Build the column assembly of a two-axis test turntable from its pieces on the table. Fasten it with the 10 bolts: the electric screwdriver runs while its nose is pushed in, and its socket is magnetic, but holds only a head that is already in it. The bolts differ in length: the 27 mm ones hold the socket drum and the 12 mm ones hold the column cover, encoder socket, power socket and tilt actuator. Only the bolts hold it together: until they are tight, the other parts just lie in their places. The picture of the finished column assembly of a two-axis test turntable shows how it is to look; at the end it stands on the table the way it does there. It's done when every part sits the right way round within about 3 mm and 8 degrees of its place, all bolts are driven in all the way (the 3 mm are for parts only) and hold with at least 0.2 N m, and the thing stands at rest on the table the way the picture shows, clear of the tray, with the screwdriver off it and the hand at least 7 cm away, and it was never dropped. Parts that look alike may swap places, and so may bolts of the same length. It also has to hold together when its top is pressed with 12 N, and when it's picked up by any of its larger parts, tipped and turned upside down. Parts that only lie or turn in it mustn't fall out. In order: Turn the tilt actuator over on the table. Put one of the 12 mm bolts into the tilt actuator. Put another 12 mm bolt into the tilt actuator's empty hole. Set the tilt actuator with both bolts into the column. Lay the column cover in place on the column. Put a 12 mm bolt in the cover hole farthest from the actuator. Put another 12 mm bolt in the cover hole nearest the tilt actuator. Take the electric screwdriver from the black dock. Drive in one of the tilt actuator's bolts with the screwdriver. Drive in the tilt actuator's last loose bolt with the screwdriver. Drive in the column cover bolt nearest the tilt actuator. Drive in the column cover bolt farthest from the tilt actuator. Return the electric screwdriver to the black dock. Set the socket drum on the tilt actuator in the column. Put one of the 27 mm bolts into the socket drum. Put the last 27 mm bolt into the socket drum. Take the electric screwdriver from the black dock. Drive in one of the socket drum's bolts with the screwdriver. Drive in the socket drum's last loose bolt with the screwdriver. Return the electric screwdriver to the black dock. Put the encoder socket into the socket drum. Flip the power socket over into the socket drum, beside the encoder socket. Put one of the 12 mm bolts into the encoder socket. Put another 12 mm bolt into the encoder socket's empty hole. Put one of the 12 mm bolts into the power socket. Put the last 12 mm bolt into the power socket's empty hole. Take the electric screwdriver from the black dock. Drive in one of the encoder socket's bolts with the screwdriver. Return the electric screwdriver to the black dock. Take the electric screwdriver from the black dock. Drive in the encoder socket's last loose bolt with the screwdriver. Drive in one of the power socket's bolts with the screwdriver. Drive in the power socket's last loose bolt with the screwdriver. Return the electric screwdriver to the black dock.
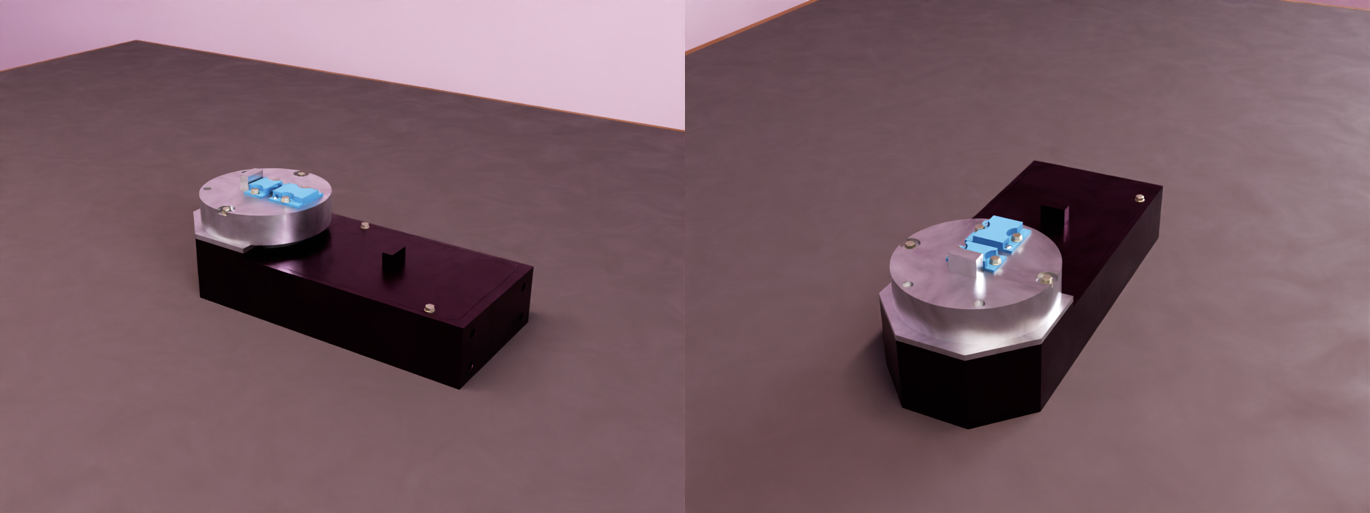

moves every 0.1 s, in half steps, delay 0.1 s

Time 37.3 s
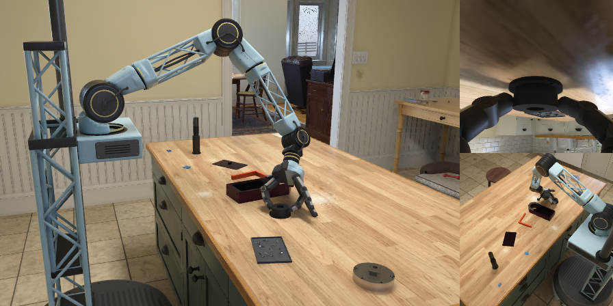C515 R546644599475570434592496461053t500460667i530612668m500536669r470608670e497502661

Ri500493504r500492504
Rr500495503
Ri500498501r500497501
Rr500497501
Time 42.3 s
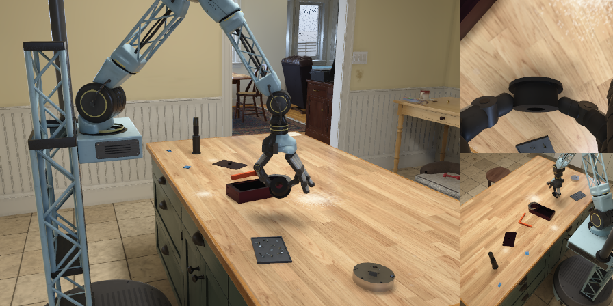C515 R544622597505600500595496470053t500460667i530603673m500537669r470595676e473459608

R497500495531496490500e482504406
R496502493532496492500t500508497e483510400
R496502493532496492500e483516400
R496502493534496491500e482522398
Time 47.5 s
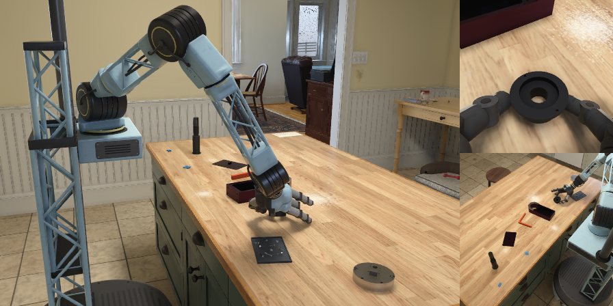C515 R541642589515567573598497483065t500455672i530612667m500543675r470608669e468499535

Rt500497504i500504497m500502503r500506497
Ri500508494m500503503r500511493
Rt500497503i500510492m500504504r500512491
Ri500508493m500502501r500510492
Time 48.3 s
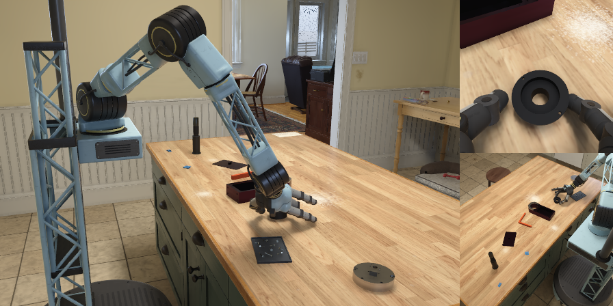C515 R541642589515567573598497483075t500450676i530623658m500548678r470624658e468499535

Rm500502500r500501499
hold
hold
hold
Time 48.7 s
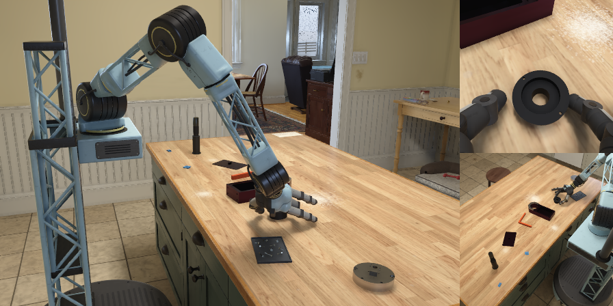C515 R541642589515567573598497483080t500448676i530624657m500551678r470625657e468499535

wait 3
Rt500499500m500501500
Rt500495500m500504500
Rt500494500m500506500
hold
hold
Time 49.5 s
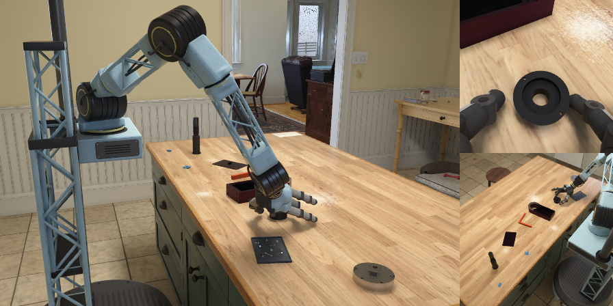C515 R541642589515567573598497483086t500445676i530624657m500554678r470625657e468499535

hold
hold
R500492496
R498484489
R497472483496500500500
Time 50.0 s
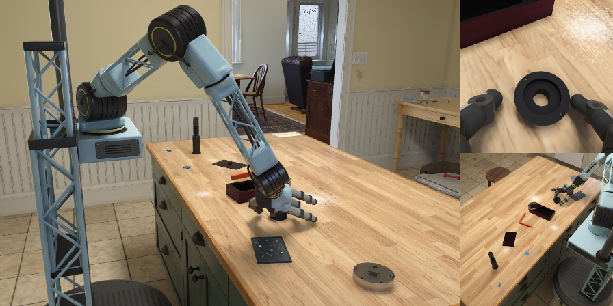C515 R541642588515567573598497483091t500442676i530624657m500557678r470625657e468498535

R496464482491500501500
R497458483485500502500
R497458488480500505500
R500464496472498508500
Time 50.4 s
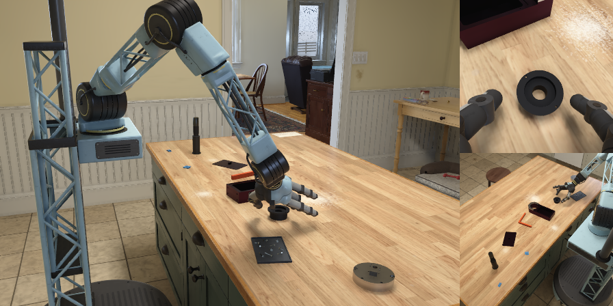C515 R540635585515571568598496483091t500442676i530624657m500557678r470625657e466490539

R502472503465498508500
R503476508462498507500
R503478508460498508500
R501478509461498510500
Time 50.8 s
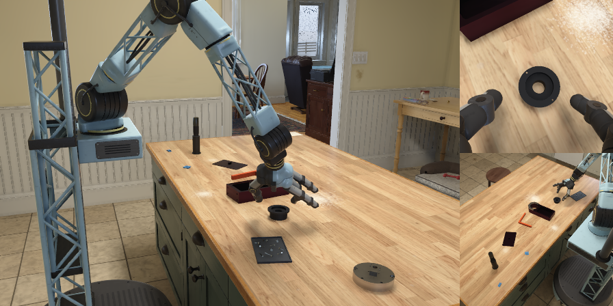C515 R540629584511585551599497484091t500442676i530624657m500557678r470625657e468475557

R502476511460498508500e512450610
R501476509460498508500e507458603
R500478507460498508500e509464605
R504480510463498509500
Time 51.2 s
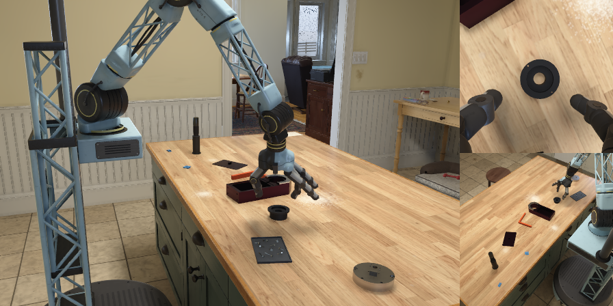C515 R540624585505596526599499485091t500442676i530624657m500557678r470625657e470464579

R502482511466500507500
R500486507474500504500
R499492506482498504500
hold
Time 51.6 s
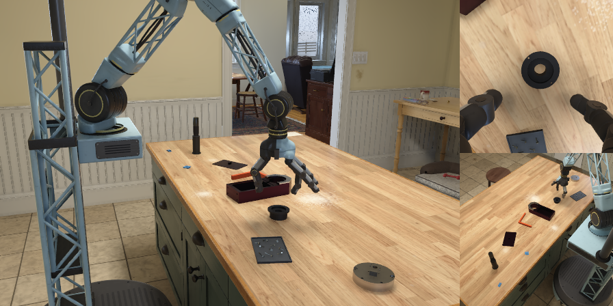C515 R540621586501600504599499485091t500442676i530624657m500557678r470625657e471459598

hold
R499500498498500501500
hold
hold
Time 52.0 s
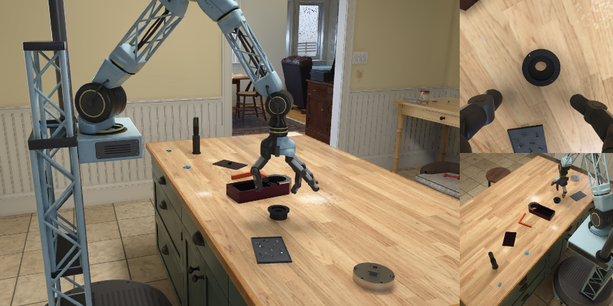C515 R540620586500600500599500486091t500442676i530624657m500557678r470625657e472459602

hold
hold
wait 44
R499496498500502500500
R499492494500506500500
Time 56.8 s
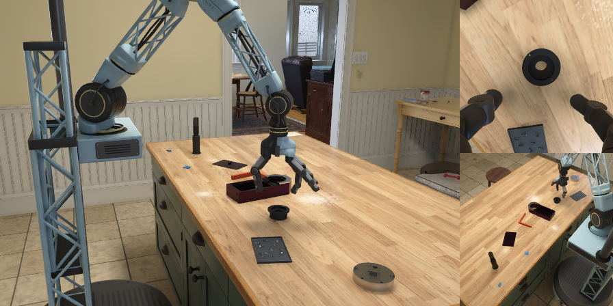C515 R540620586500600500599500486091t500442676i530624657m500557678r470625657e472459602

R497488483500512500500t500503500m500497500
R494488468500524500500t500507500m500494500
R490490450500536500500t500510499m500490500
R487494430500550500500t500512494m500489495
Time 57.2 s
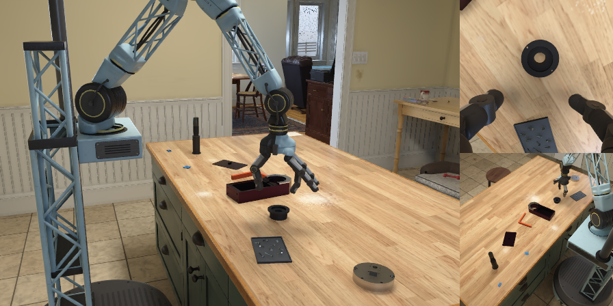C515 R539618581500600500596500473085t500445676i530624657m500553678r470625657e471458602

R485500418500558500500t500512490m500488490
R483506412500562500500t500511485m500489485
R483508412498564501500t500511486m500490486
R484506409498566501500t500509490m500490491
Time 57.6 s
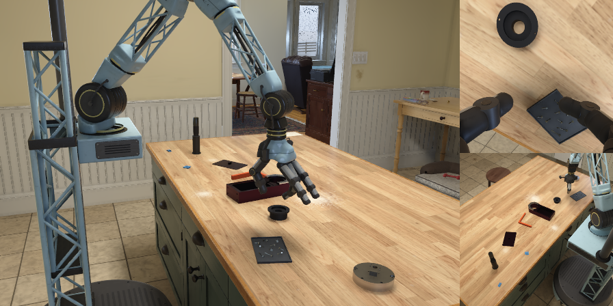C515 R536618564500600500576500435054t500460665i530624657m500538666r470625657e471459598

R484504409500566500500m500490496
R484504409500564500500t500503498m500490499
R485504415498560501500t500502500m500495500e511518472
R487506426497552499500t500503501m500495500
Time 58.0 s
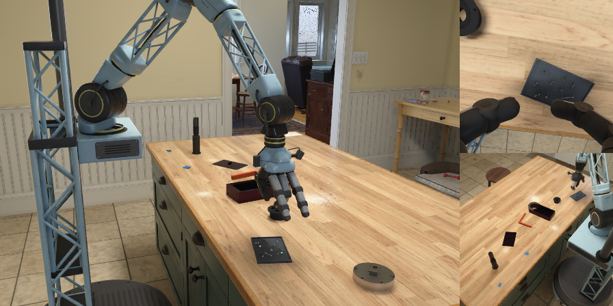C515 R533619545499600501537501407034t500468656i530624657m500526660r470625657e474463594

R488506439499540498500t500505502
R493504458500528500500t500502501m500499499
R496502474498518501500t500505499i500497503m500493497r500496503
Rt500509497i500494505m500487494r500493506
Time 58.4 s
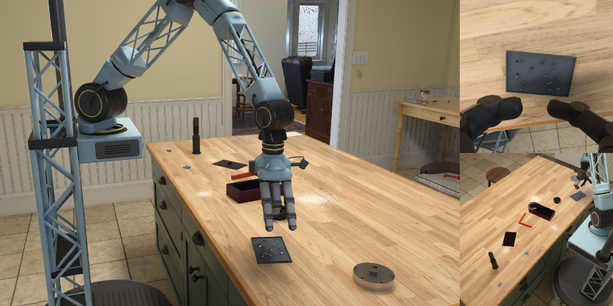C515 R531620533499600501511501401028t500471658i530624657m500523660r470625657e476466589

R499500498t500511496i500493506m500484493r500493506
Ri500492506m500489495r500492506
Rt500498502i500505495m500510505r500505496
Ri500507494
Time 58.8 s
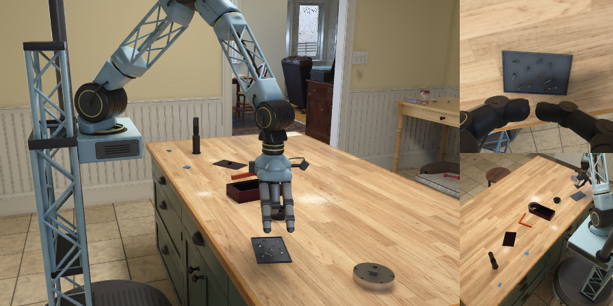C515 R531621532499600500509500400004t500481654i530616664m500508653r470616663e477466589

hold
hold
hold
hold
hold
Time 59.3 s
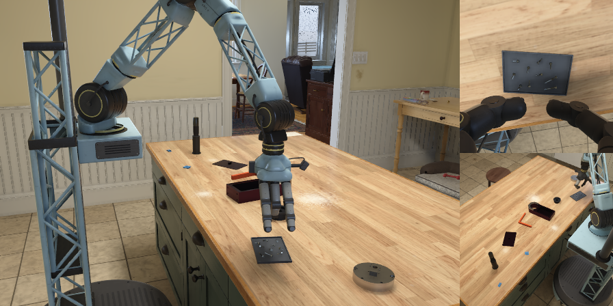C515 R531621533499600500509500400024t500475657i530624657m500522660r470624657e476466589

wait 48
R501498502500504500500
R503498501500508500500
R507506500500516500500
R511520498500526500500t500502500m500498500
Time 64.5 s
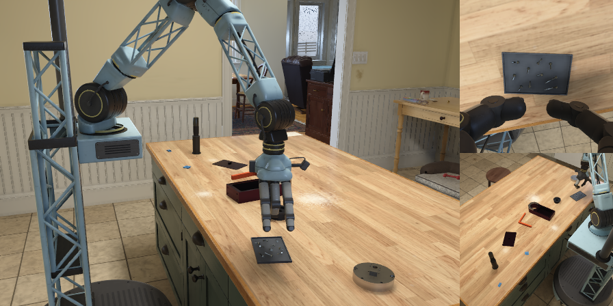C515 R531620533499600500505500400024t500475657i530624657m500522660r470624657e477466589

R516536499500538500500t500506500m500495500
R520550502500548500500
R522562501499552498500m500495500
R519570500499552498500t500503500m500495500
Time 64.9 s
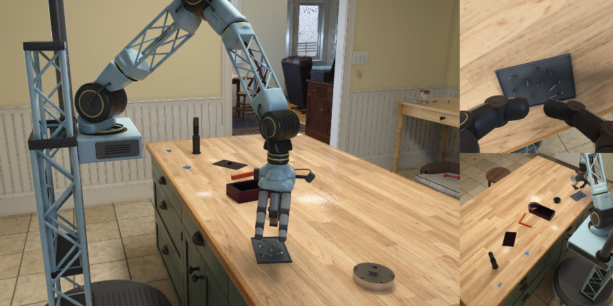C515 R535629533499600500475500403015t500480657i530624657m500518660r470624657e483473591

R513566499499544498500t500503500m500495500
R511556498499534498500t500503500
R506540499499522498500t500499500m500499500
R504526500500512500500t500502499i500498502m500496498r500498501
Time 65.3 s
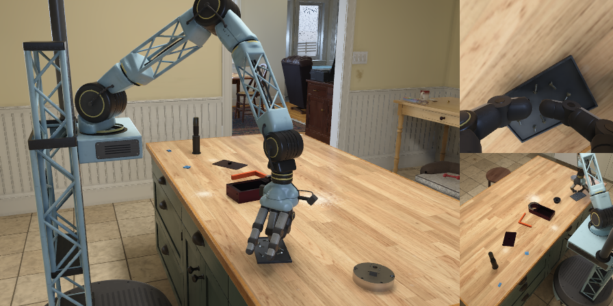C515 R538642532499600500448500415007t500483658i530624657m500513660r470624657e492483591

R503514501t500504498i500494505m500491496r500493506
Rt500506497i500493506m500489495r500493506
Ri500492506m500493496r500492506
Rt500500501i500505496m500506503r500505495
